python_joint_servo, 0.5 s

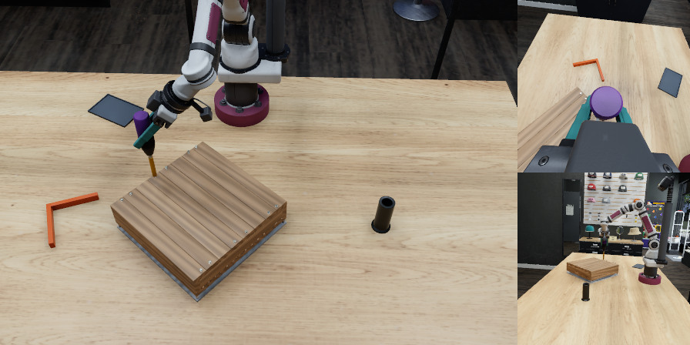R joints 7 21 105 -66 70 90, 376 -203 235, 0 -64 -77, -100 0 0, 36. Camera 1241 123 1080, -67 -4 -74, -5 100 -1
arm.servo_j([0.129, 0.360, 1.827, -1.157, 1.219, 1.575])
arm.gripper.move(0.036)

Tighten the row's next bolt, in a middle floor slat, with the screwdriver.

arm.servo_j([0.131, 0.361, 1.825, -1.151, 1.219, 1.569])
arm.gripper.move(0.001)
